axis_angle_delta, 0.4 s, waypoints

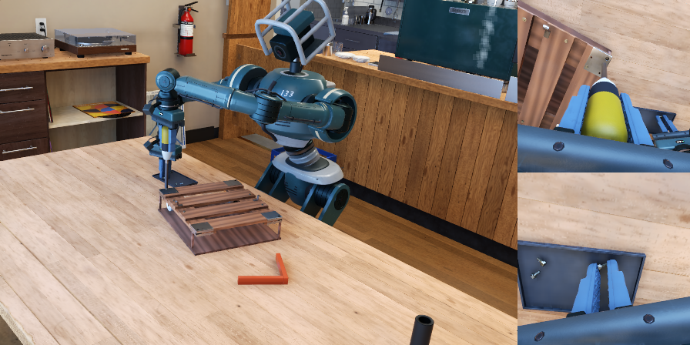R 394 -256 15, 1 0 -100, 39 -92 0, 11. L 542 -30 222, -1 1 -100, 1 -100 -1, 35. Base. Camera 1506 1363 803, -65 -66 -36, -73 68 8

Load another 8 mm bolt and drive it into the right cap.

right position: 0.0 0.0 0.0; rotation: -0.06 -0.98 -0.18 0.1; gripper: 0.8
left position: 0.0 0.0 -0.3; gripper: 0.0
base: 0.0 0.0 0.0
